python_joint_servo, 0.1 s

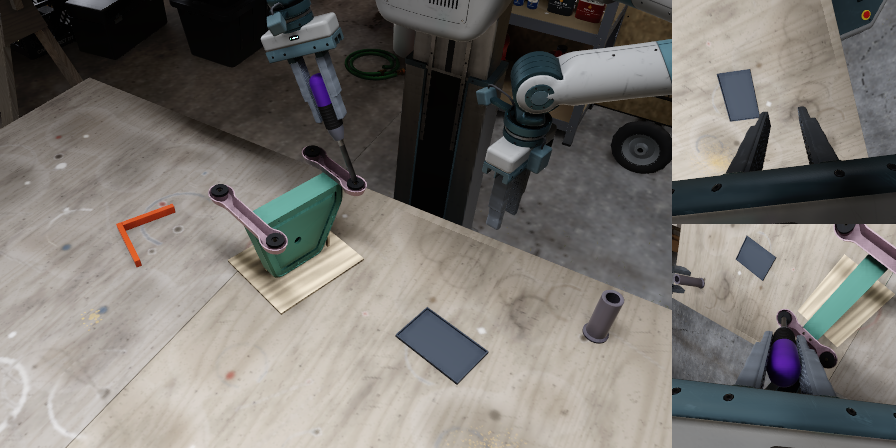R joints 94 35 -90 126 -86 67 -101, 468 -16 344, 0 39 -92, 23 -90 -38, 33. L joints 102 64 -114 131 -94 77 -37, 449 325 249, -1 0 -100, -98 22 1, 40. Torso joints 800. Base. Camera 1258 484 976, -61 -37 -70, -53 85 0
right.servo_j([1.639, 0.602, -1.565, 2.199, -1.508, 1.176, -1.771])
right.gripper.move(0.033)
left.servo_j([1.789, 1.113, -1.991, 2.281, -1.647, 1.339, -0.637])
left.gripper.move(0.040)
torso.move(0.800)
base.move(0.000, 0.000, 0.000)

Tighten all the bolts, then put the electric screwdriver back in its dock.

right.servo_j([1.681, 0.582, -1.552, 2.184, -1.461, 1.221, -1.764])
right.gripper.move(0.023)
left.servo_j([1.788, 1.113, -1.991, 2.282, -1.648, 1.338, -0.636])
